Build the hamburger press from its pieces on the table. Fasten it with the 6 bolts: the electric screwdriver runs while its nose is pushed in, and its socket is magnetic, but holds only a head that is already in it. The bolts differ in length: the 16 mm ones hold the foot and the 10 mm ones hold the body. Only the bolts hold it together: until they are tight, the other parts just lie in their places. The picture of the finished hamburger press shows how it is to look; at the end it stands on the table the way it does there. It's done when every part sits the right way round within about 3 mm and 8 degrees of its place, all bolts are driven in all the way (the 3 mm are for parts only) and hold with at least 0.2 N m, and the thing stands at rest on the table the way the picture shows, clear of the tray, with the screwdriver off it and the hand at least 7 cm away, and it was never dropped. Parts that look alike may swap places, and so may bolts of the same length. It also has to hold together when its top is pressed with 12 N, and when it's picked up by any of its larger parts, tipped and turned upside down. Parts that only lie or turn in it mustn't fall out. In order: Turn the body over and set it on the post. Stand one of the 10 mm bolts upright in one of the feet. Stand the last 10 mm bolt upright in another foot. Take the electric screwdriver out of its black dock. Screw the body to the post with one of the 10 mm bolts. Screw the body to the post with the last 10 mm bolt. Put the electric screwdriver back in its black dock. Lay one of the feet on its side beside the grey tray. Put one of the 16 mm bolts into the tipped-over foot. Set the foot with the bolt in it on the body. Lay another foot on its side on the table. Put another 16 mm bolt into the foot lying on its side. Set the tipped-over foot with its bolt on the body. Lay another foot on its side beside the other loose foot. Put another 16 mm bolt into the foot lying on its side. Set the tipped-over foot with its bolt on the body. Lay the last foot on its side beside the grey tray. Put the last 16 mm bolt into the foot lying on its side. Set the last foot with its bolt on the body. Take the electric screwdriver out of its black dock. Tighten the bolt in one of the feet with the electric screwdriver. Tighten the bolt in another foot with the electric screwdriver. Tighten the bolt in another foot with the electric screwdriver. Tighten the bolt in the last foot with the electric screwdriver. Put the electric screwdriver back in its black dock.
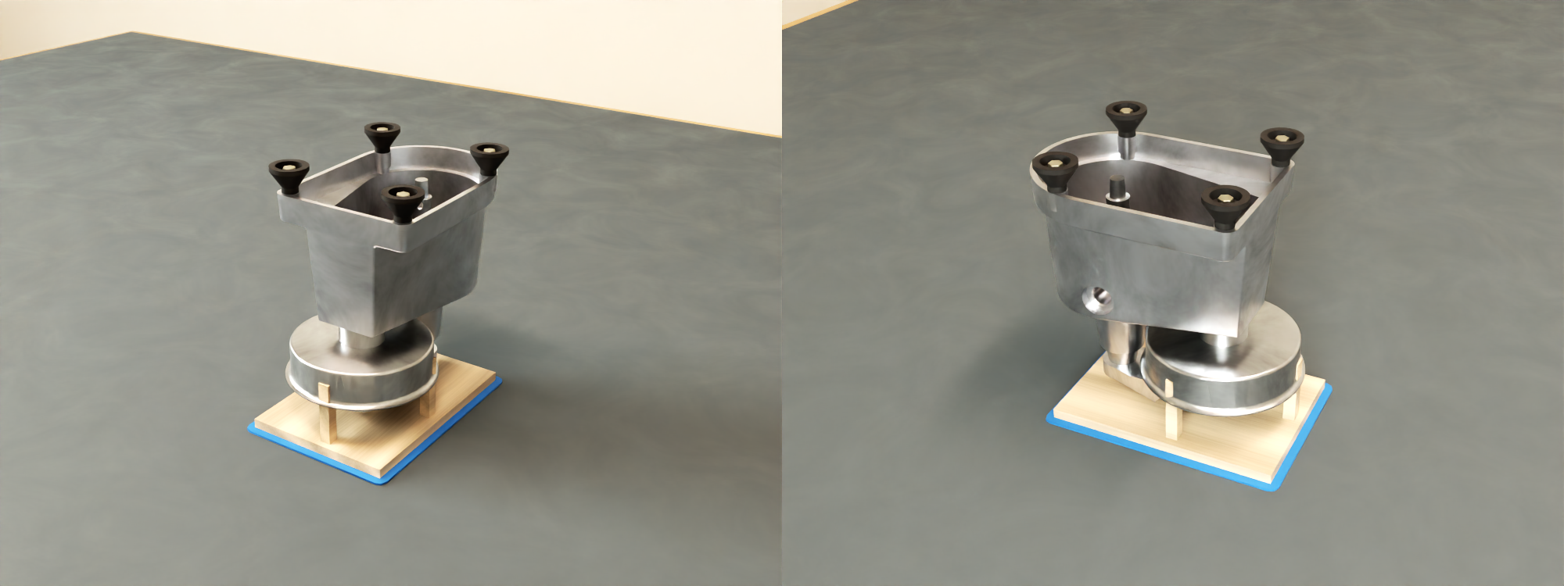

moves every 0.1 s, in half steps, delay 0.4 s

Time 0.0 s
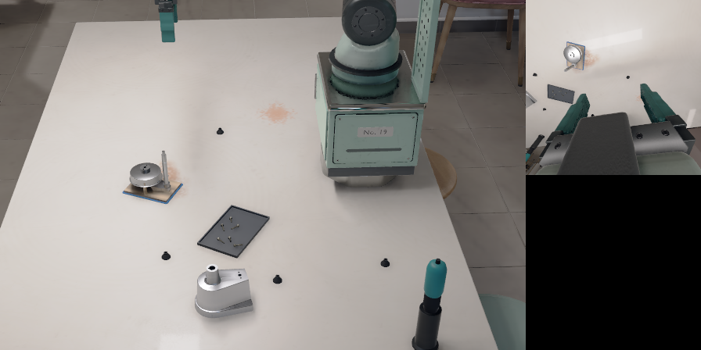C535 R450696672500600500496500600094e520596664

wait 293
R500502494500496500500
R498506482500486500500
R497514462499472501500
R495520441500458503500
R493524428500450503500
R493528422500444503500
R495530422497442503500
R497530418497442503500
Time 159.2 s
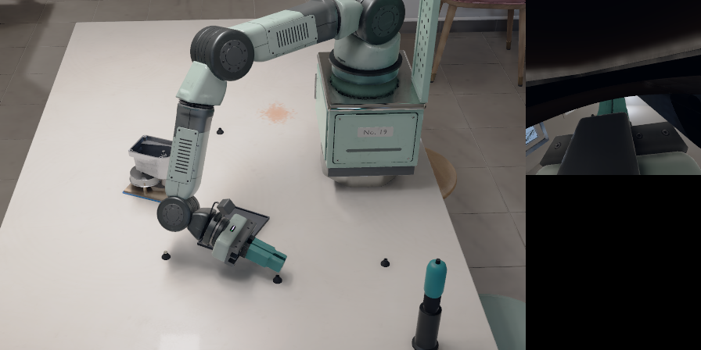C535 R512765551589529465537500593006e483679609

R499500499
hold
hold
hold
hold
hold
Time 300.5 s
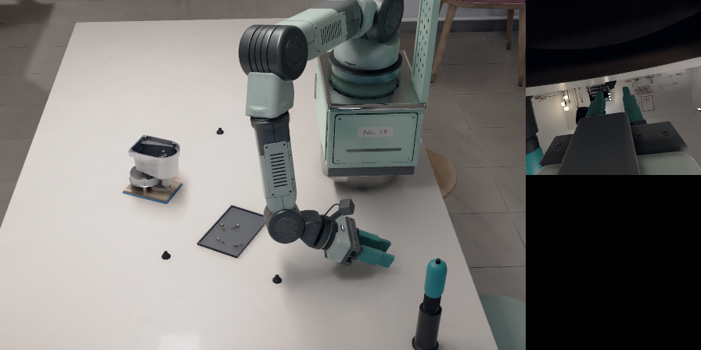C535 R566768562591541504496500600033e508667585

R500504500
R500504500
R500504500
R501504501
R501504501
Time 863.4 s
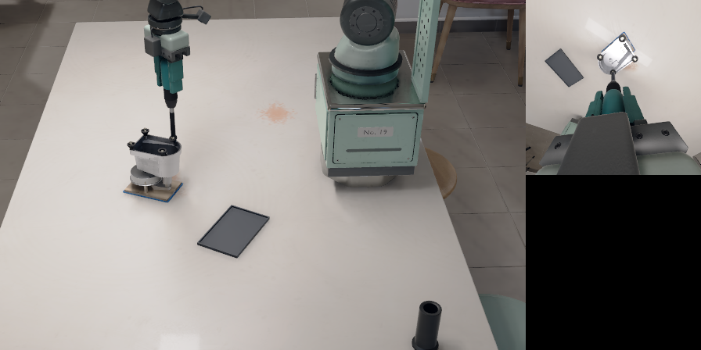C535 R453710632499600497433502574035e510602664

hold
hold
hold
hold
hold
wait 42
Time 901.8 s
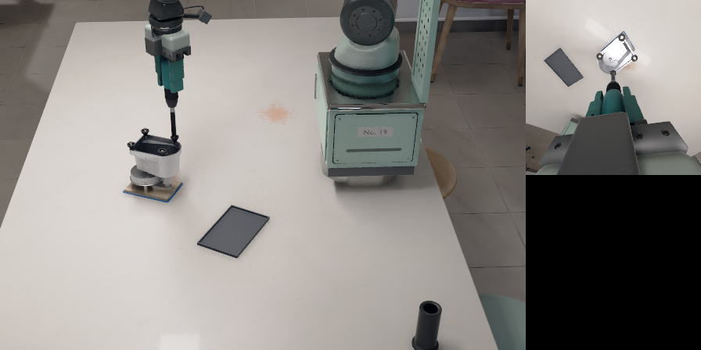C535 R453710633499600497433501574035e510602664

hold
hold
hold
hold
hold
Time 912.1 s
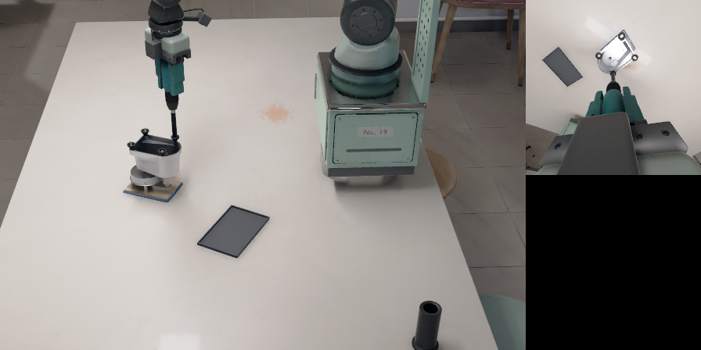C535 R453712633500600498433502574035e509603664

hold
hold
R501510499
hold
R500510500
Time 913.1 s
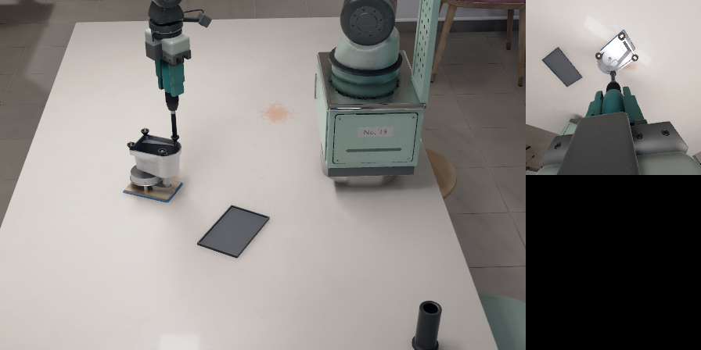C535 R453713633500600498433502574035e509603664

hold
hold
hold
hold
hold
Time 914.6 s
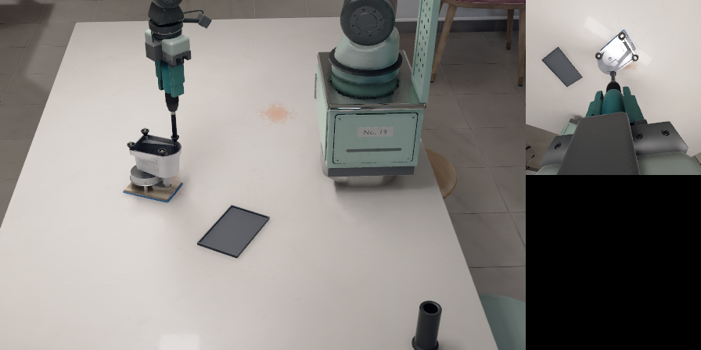C535 R453713633500600498433502574035e509603664

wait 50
R500506500
R500494500
R496480502
R478468507
R455458510501500501500
R434470515503500500500
R420486519
R430498517503500500500
R451500509
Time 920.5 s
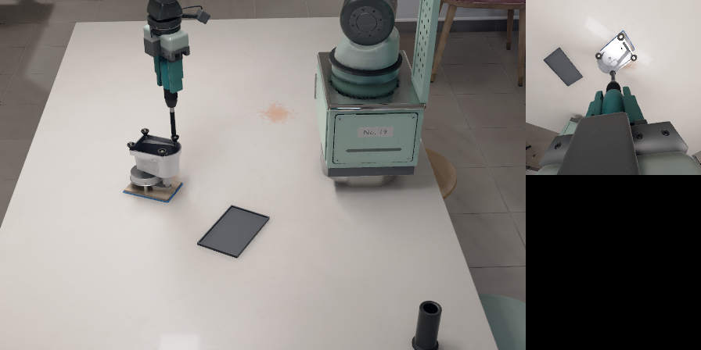C535 R451710633500600497433502574035e510602664

R475500504
R492498503
hold
hold
hold
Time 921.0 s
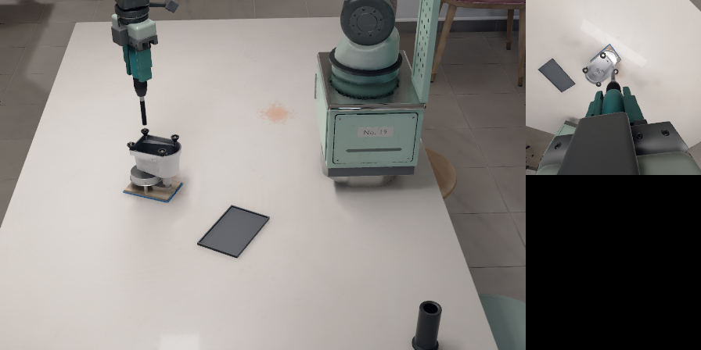C535 R435706637500600500433501574035e501609665

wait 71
R501500501
R503504503
R504506504
R506506505
R505506507
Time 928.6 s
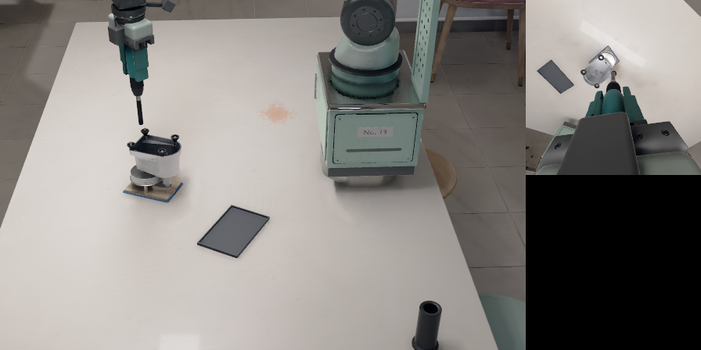C535 R434706637500600500433500574035e501609665

R505506507
R503506503
R503504500
R500504500
R500502500
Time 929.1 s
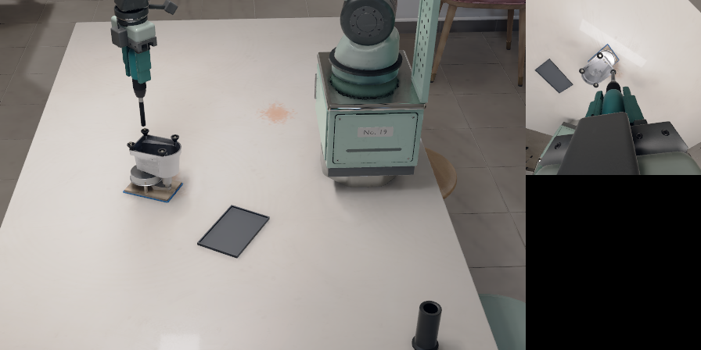C535 R435708639500600500433500574035e501609666

hold
hold
hold
hold
hold
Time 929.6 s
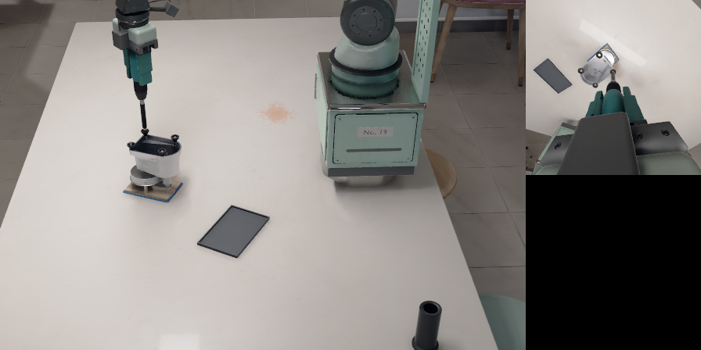C535 R436709639500600500433500574035e501609666

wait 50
R500500500
hold
R500502500
R500502500
R500502500
R500502500
hold
hold
hold
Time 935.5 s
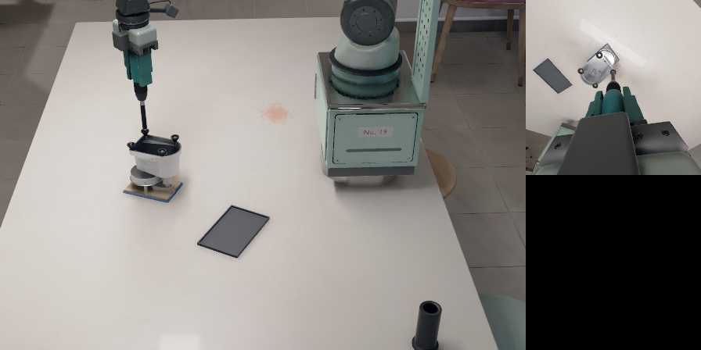C535 R436710639500600500433500574035e500609666

hold
hold
hold
hold
hold
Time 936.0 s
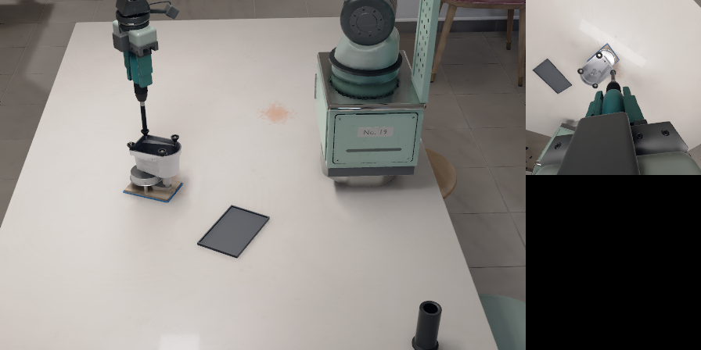C535 R436710639500600500433500574035e500610666

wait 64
R500500500
hold
R500500500
R499502499
hold
R500504500
R500506500
R500508500
R500510500
R500510500
R500510500
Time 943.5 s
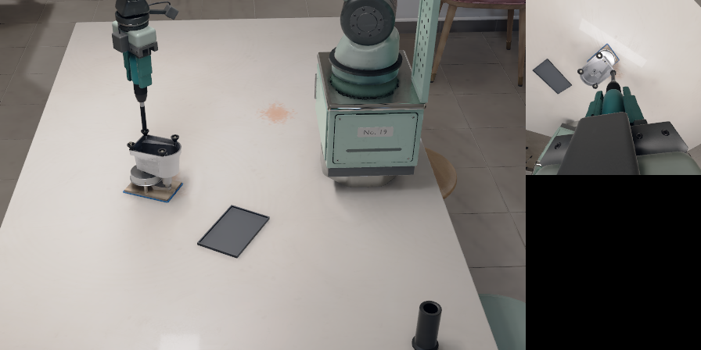C535 R435711639500600500433500574035e500610666

hold
hold
R500508500
hold
R500510500
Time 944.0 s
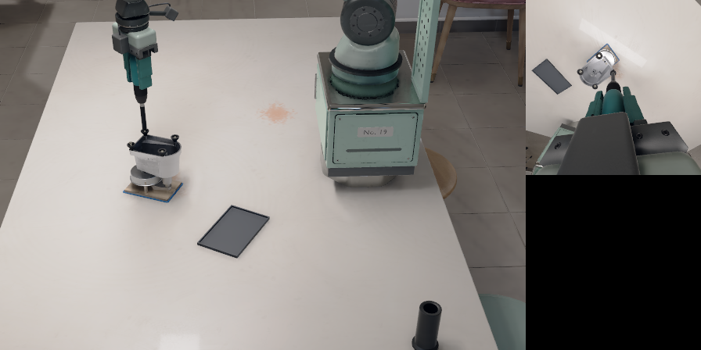C535 R435711639500600500433500574035e499610666

hold
hold
hold
hold
R500510500
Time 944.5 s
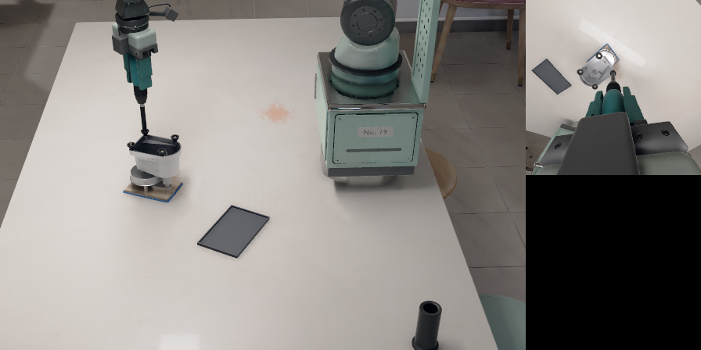C535 R435712639500600500433500574035e499610666

hold
hold
hold
hold
R501510501
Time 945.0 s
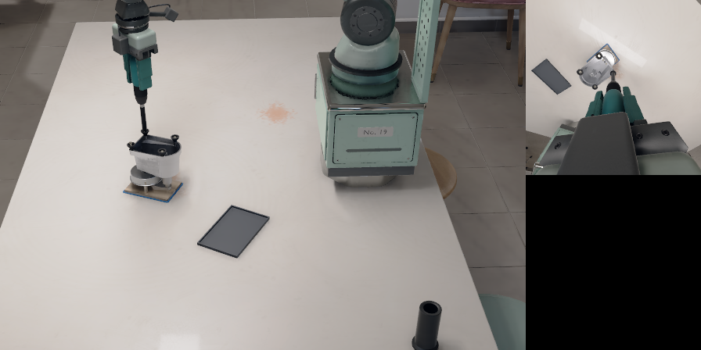C535 R435712639500600500433500574035e499610666

hold
hold
R500510500
hold
R500510500
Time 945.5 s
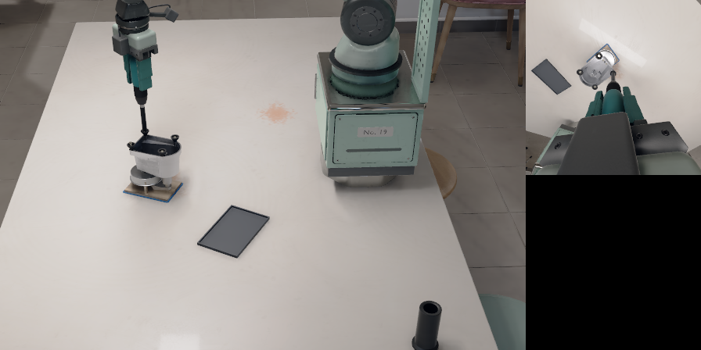C535 R435712639500600500432500574035e499610666

hold
hold
R500510500
hold
R500512500
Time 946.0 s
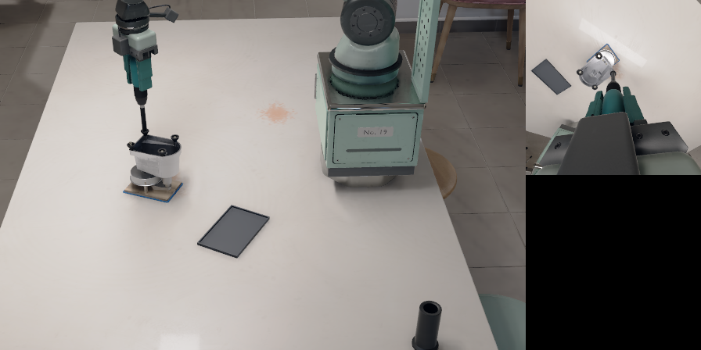C535 R435712639500600500433500574035e499611666

hold
hold
hold
hold
hold
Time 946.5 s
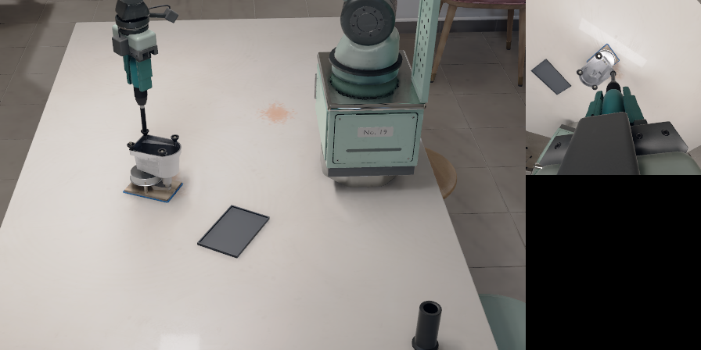C535 R435713639500600500432500574035e499611666

hold
hold
hold
hold
hold
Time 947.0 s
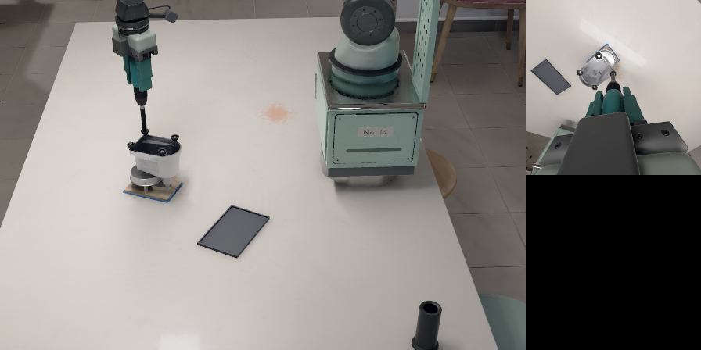C535 R435713639500600500432500574035e499611666

hold
hold
hold
hold
hold
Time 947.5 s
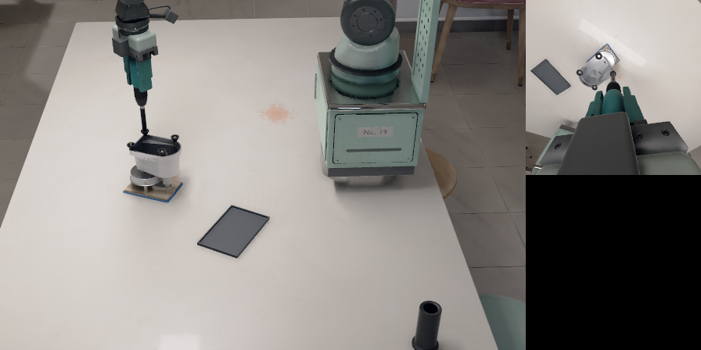C535 R435713639500600500432500574035e499611666

R500508500
hold
hold
hold
hold
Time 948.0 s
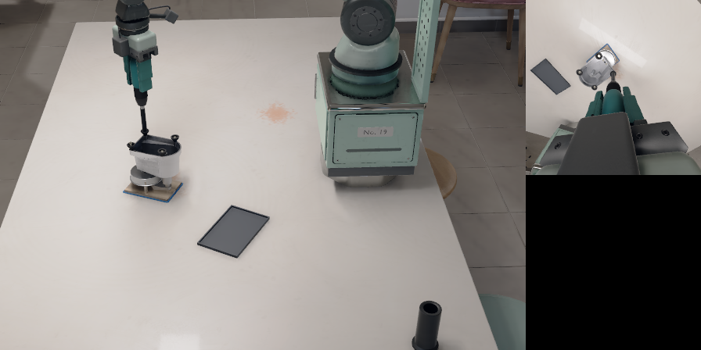C535 R435713639500600500432500574035e499611666

hold
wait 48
R500502500
R500488500
R495474490
R489462474
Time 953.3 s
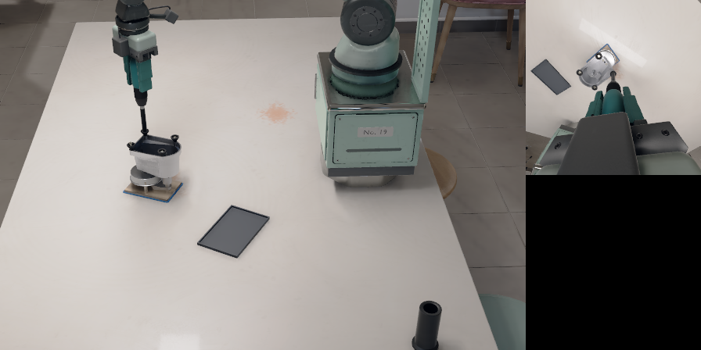C535 R435713639500600500433500574035e499611666

R480460451
R473476435
R473492432
R478498447e475524477
R486500471
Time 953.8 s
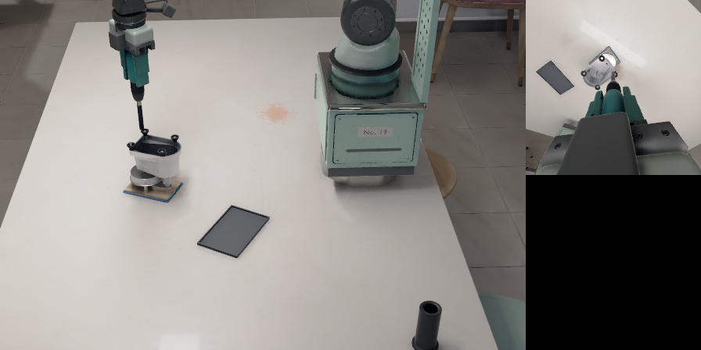C535 R434707635500600500433500574035e500610665

R494500486
hold
hold
hold
hold
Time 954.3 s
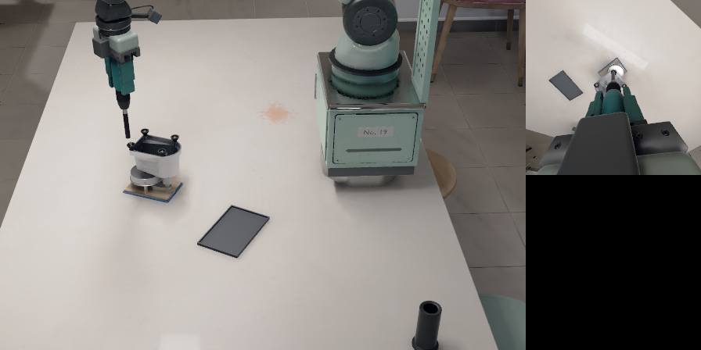C535 R428706623500600500433500574035e494614658

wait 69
R501502501
R503504503
R503506506
R503506508
R503506508
R503506506
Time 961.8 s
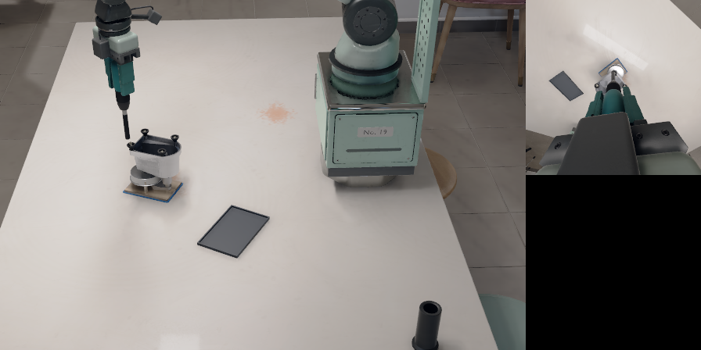C535 R429706623500600500433500574035e494615658

R501504501
R500504500
R500504500
hold
hold
